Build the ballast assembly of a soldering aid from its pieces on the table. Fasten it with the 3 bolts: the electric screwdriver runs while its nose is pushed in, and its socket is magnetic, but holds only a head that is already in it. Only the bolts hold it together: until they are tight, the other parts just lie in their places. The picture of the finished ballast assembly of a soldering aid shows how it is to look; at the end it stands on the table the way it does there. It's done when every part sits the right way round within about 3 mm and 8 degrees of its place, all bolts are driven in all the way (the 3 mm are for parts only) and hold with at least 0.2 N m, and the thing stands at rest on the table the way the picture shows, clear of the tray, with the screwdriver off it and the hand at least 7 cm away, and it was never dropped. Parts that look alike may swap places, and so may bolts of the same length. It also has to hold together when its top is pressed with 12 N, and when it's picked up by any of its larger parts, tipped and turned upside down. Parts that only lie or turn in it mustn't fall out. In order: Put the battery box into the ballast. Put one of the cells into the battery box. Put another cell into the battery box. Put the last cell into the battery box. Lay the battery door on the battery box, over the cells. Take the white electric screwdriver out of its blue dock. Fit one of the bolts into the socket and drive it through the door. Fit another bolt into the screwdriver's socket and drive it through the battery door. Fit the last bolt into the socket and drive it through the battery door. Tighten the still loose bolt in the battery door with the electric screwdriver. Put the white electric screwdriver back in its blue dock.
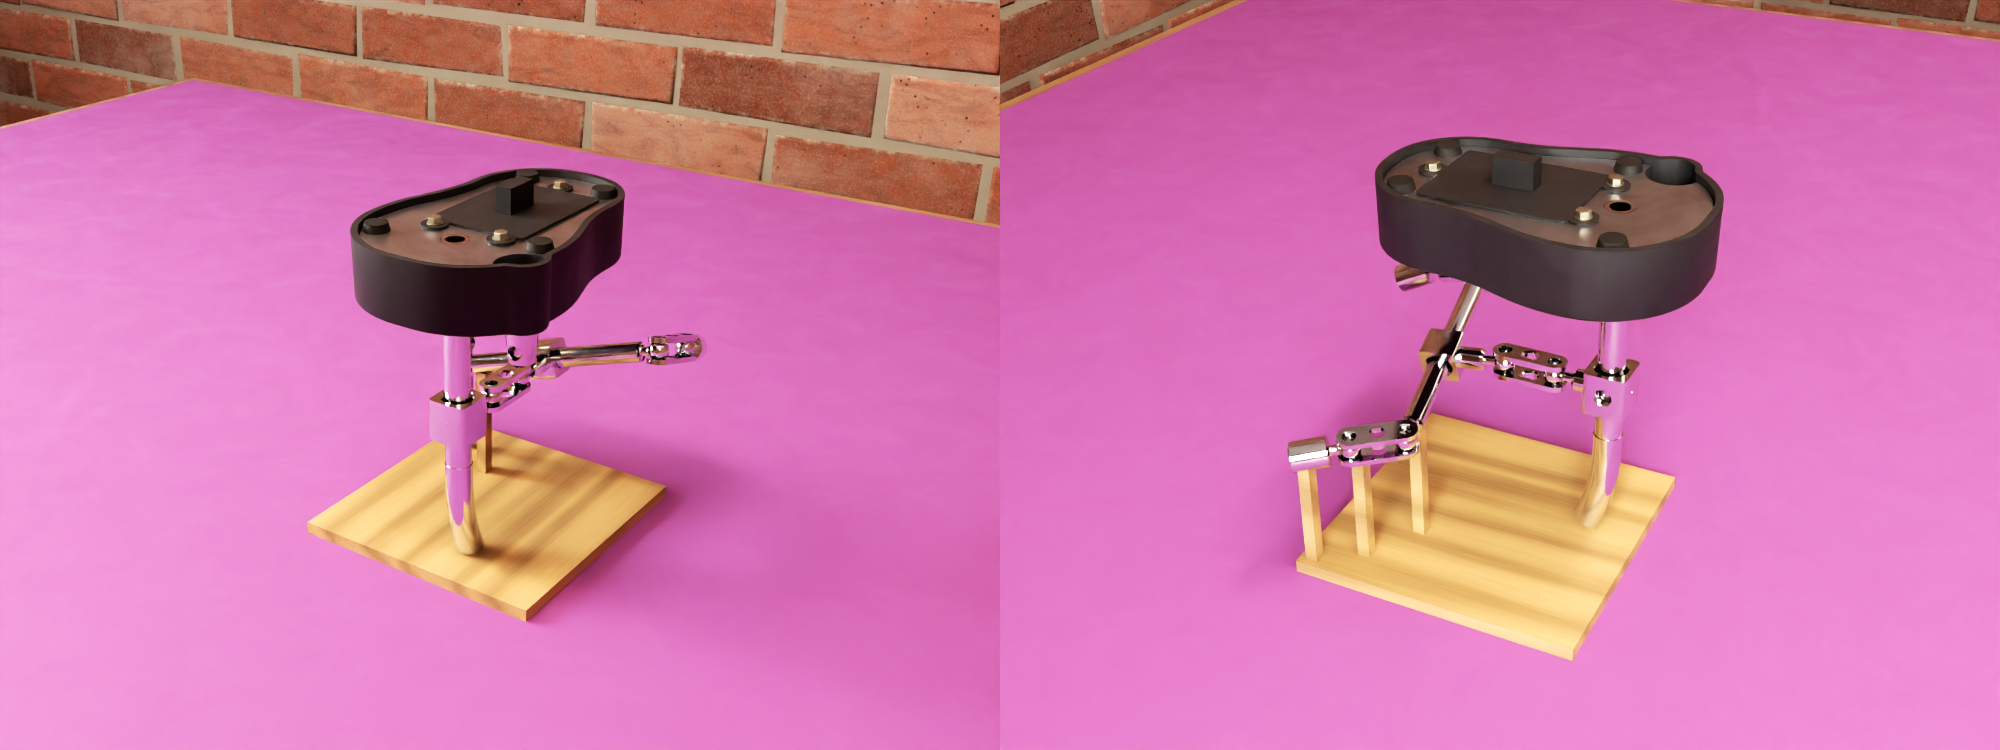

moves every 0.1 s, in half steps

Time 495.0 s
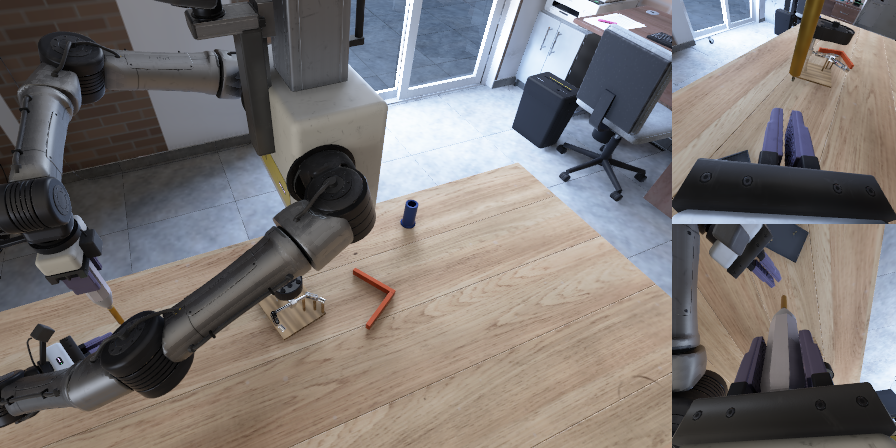C547 R393650351501600500469500595034e377592431 L388697347566525571574499432007e429648317

hold
hold
hold
hold
hold
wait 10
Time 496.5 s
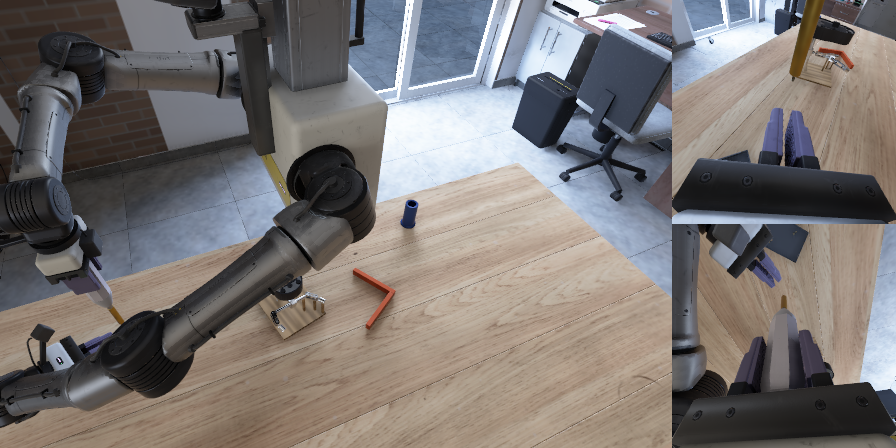C547 R393650351501600500469500595034e377592431 L388697347566525571574499432007e429648317

hold
hold
hold
hold
hold
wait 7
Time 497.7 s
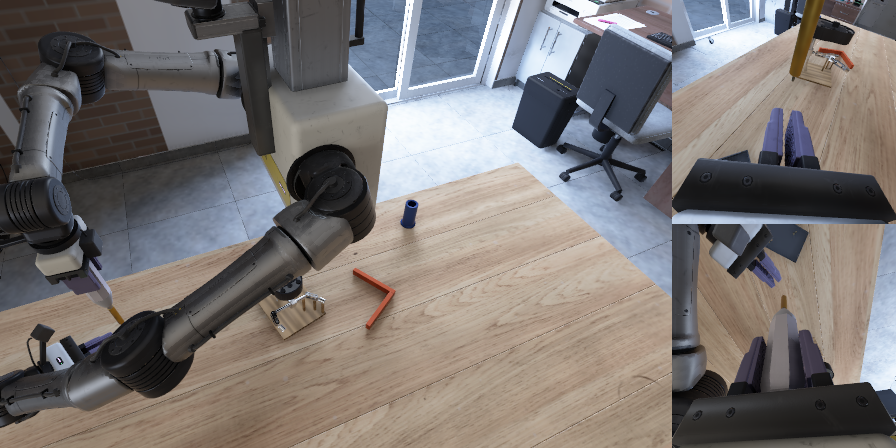C547 R393650351501600500469500595034e377592431 L388697347566525571574499432007e429648317

hold
hold
hold
hold
hold
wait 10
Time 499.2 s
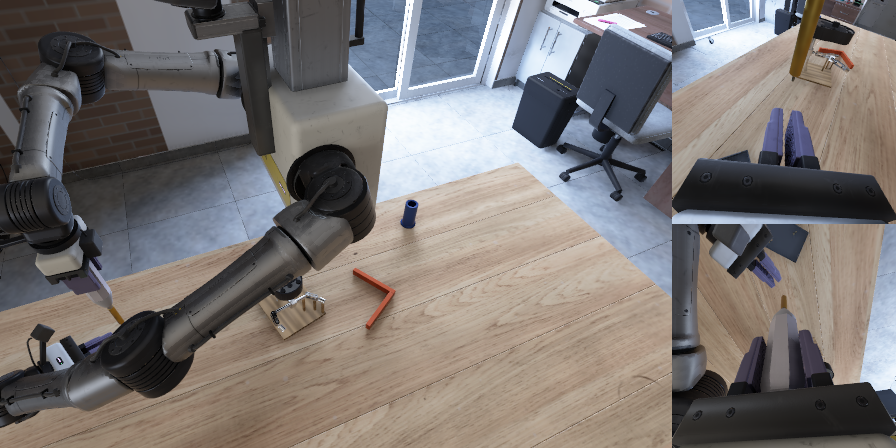C547 R393650351501600500469500595034e377592431 L388697347566525571574499432007e429648317

hold
hold
hold
hold
hold
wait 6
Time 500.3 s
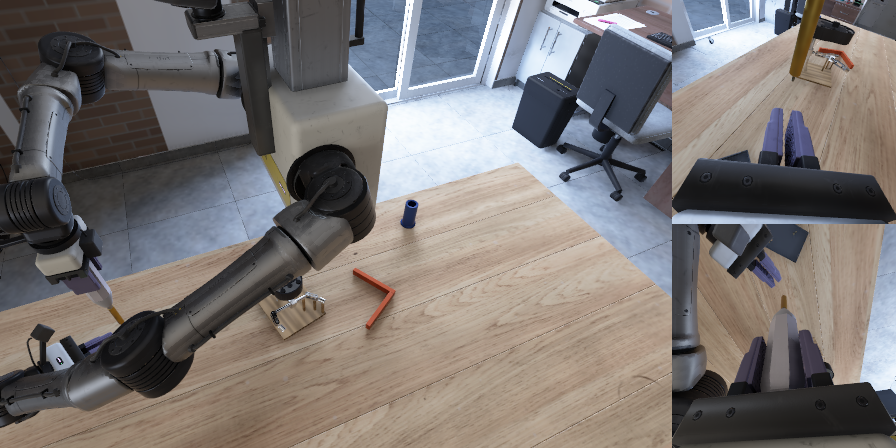C547 R393650351501600500469500595034e377592431 L388697347566525571574499432007e429648317

hold
hold
hold
hold
hold
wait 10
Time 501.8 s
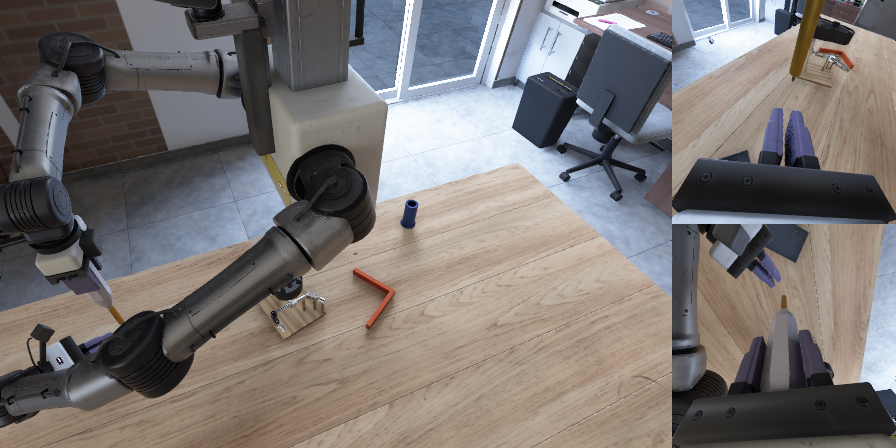C547 R393650351501600500469500595034e377592431 L388697347566525571574499432007e429648317

hold
hold
hold
hold
hold
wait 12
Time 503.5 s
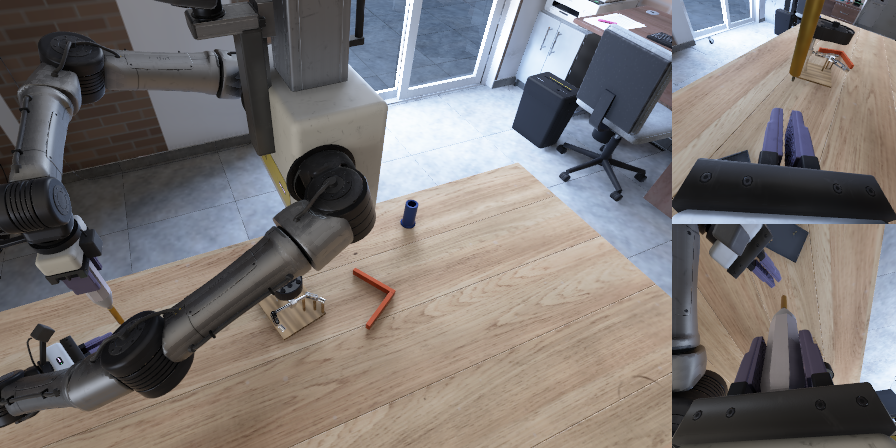C547 R393650351501600500469500595034e377592431 L388697347566525571574499432007e429648317

hold
hold
hold
hold
hold
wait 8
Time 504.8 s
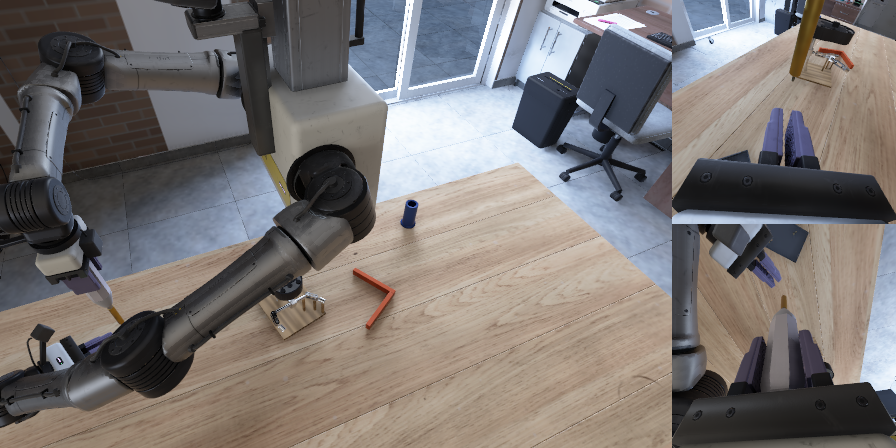C547 R393650351501600500469500595034e377592431 L388697347566525571574499432007e429648317

hold
hold
hold
hold
hold
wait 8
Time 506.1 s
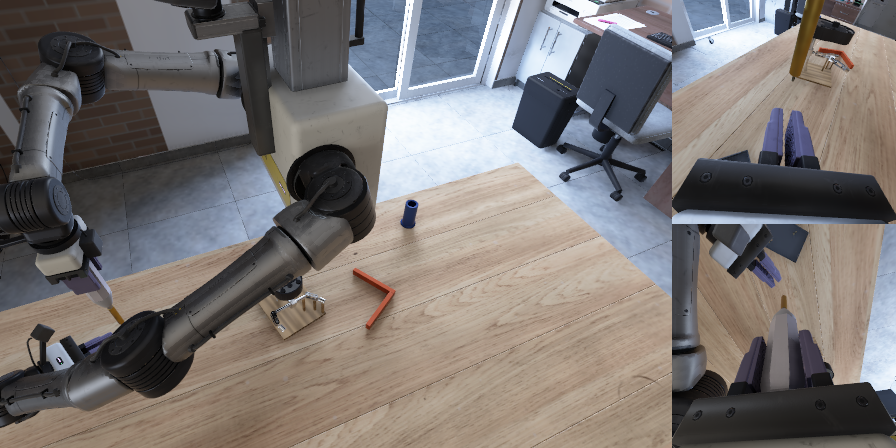C547 R393650351501600500469500595034e377592431 L388697347566525571574499432007e429648317

hold
hold
hold
hold
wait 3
R506496506500494500500 L503498495496494503500
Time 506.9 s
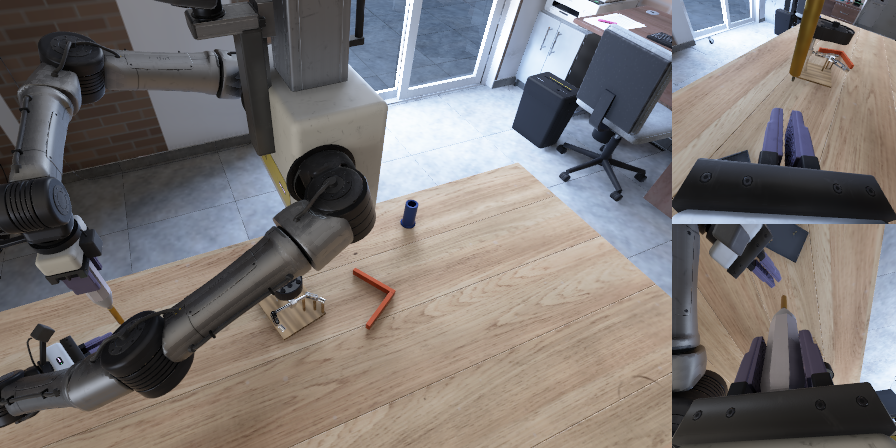C547 R393650351501600500469500595034e377592431 L388697347566525571574499432007e429648317

R522494519500482500500 L510492481485478510500e547474430
R541492534500466500500e494484519 L516482466474462518500e584460391
R558490545500452500500 L522476455467454523500e609456382
R566490554500444500500 L523474453464450521500
R570488560500442500500 L524474452461448518500
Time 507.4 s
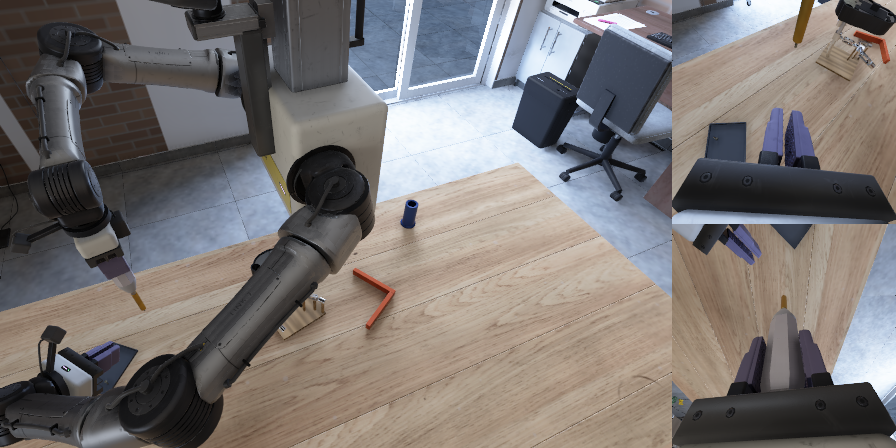C547 R404648360501600500441500581034e375589436 L392693339537549579591499458007e449638294

R571488559502440501500 L524474447458448514500
R568488555502440501500e496488516 L524474443458448511500
R563490552501446498500 L526474444458448507500
R552492546501454498500 L528474445458448502500
R537494533500466500500 L529474445456450497500
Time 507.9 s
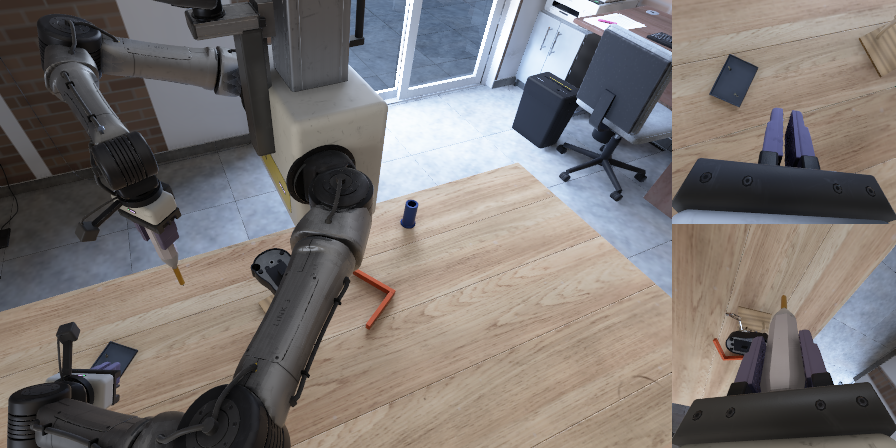C547 R420646374500600501410500544034e373587440 L398687325498578562600500503007e474623279

R519496515500482500500 L529472443458450493500e560438485
L530472441458450489500
L532472440460448485500
L535472439459448483500
L537472440461450479500
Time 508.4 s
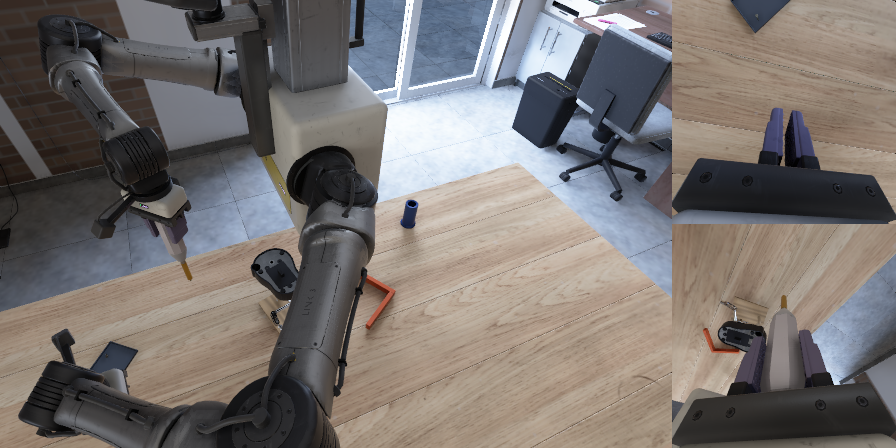C547 R422646376500600501407500537034e373588441 L406680310486596526589500546007e487609277

L536470442465450477500
L533472447469454474500
L527478458476462478500
L515488476487480486500
hold
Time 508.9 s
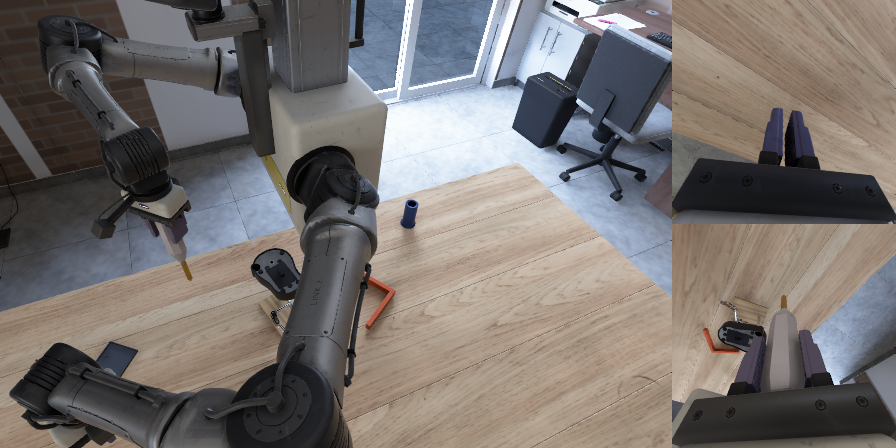C547 R422646376500600501407500537034e373588441 L413674298498600500568501573007e489603277

hold
hold
hold
hold
hold
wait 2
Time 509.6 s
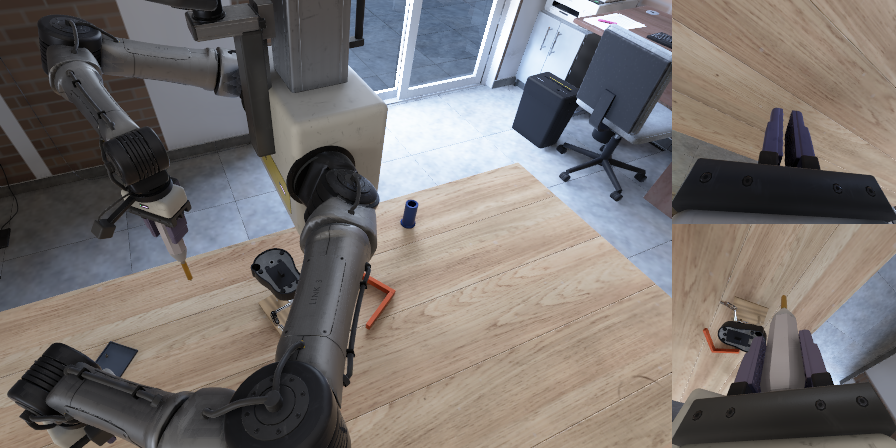C547 R422646376500600501407500537034e373588441 L413674298500600499568501573007e489603277

hold
hold
hold
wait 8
B494500500
B481501500
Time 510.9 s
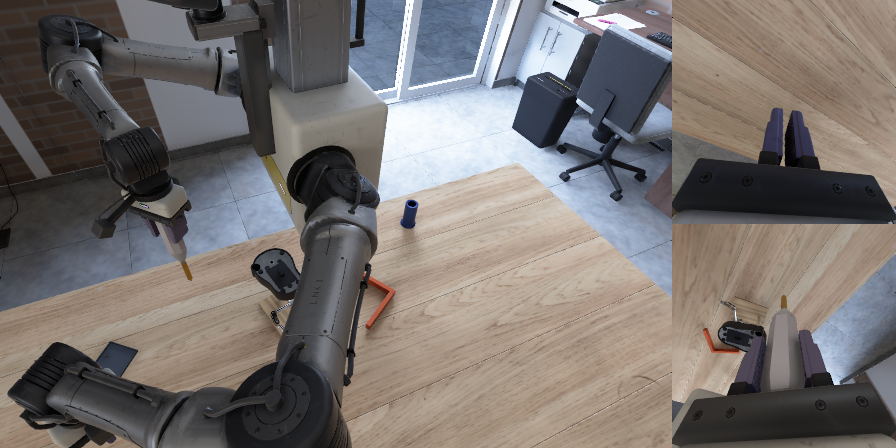C547 R423646376500600501407500537034e374588441 L414674298499600499568501573007e489603278

R504498502 B465501500
B451501500
B442501500
B439501500
B441501500
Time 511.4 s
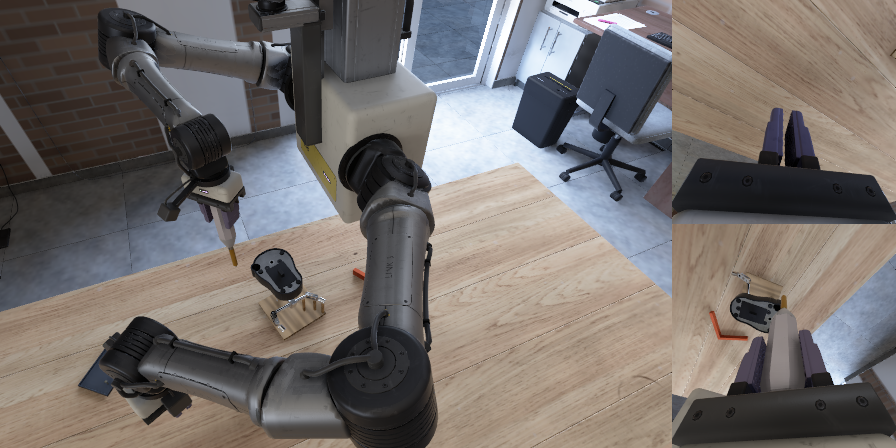C547 R448646387500600501407500537034e396588450 L439674308500600500568501573007e512603287

B449502500
B460501500
B475500500
hold
hold
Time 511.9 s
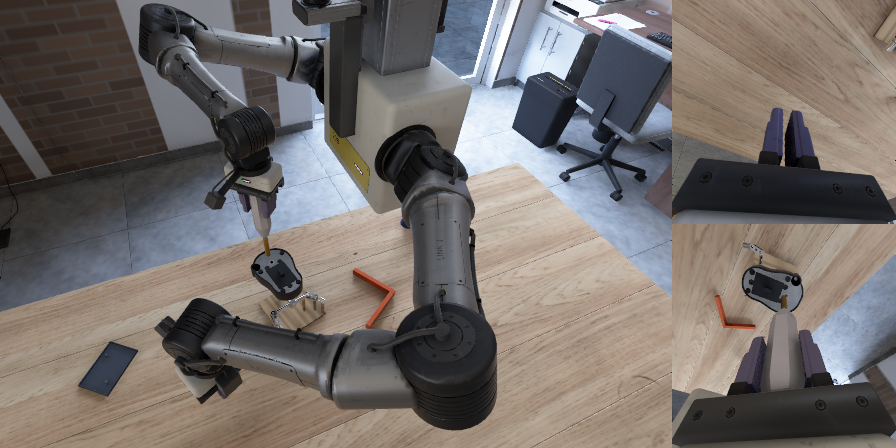C547 R463646393500600501407500537034e413588457 L453675315500600500568501573007e529603294

hold
hold
hold
hold
hold
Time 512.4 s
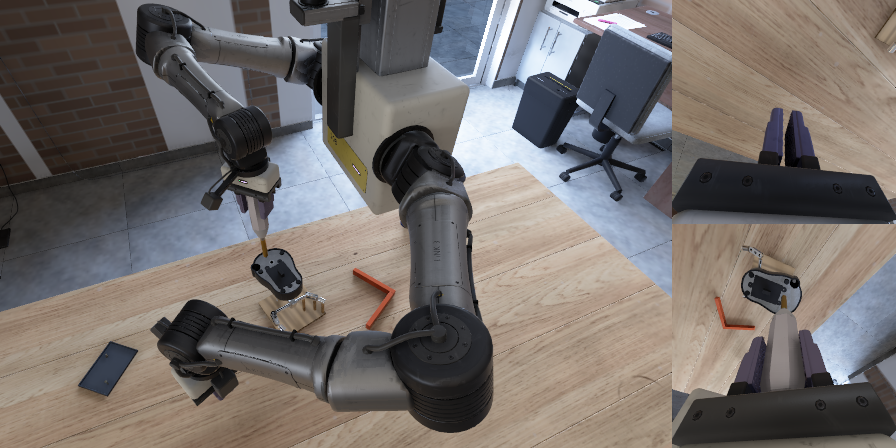C547 R461646392500600501407500537034e412588457 L452674314500600499568501573007e528603294

hold
hold
hold
hold
hold
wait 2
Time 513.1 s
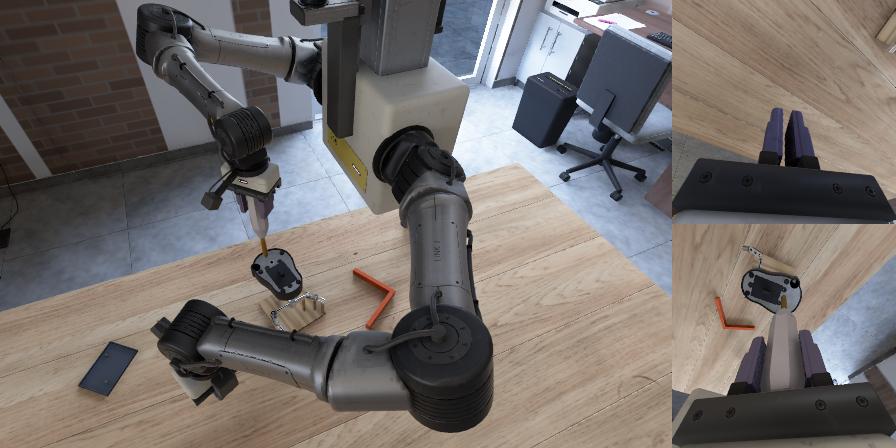C547 R461646392500600501407500537034e412588457 L452674314500600499568501573007e528603294

hold
hold
hold
hold
hold
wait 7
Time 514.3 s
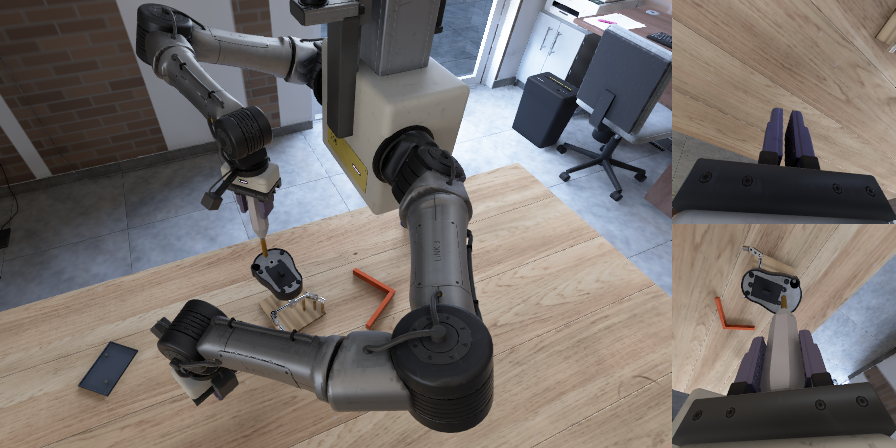C547 R461646392500600501407500537034e412588457 L452674314500600499568501573007e528603294

hold
hold
hold
hold
hold
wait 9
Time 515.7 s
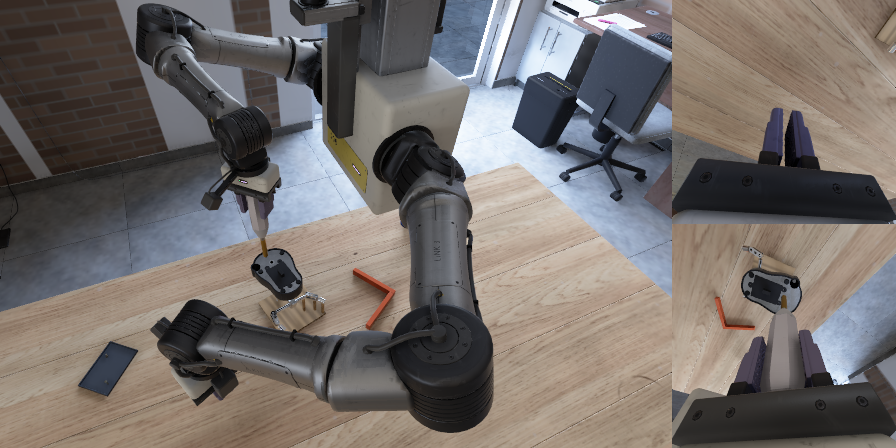C547 R461646392500600501407500537034e412588457 L452674314500600499568501573007e528603294

hold
hold
hold
hold
hold
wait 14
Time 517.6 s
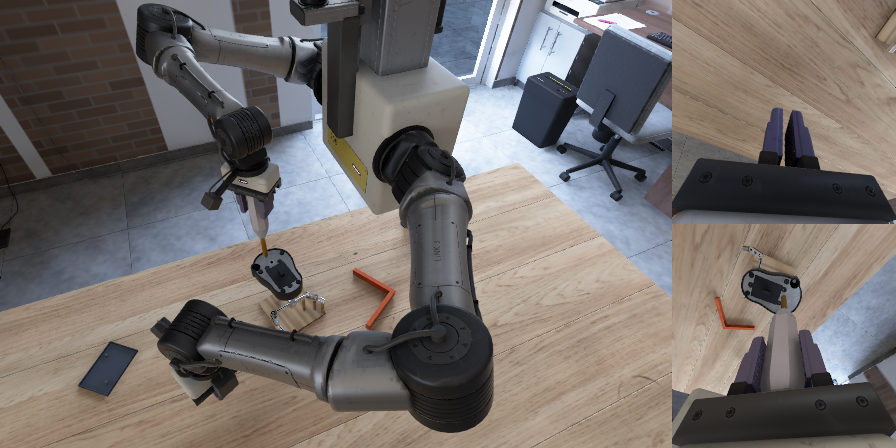C547 R461646392500600501407500537034e412588457 L452674314500600499568501573007e528603294

hold
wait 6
R500504500
R498518499
R498530499
R498532499
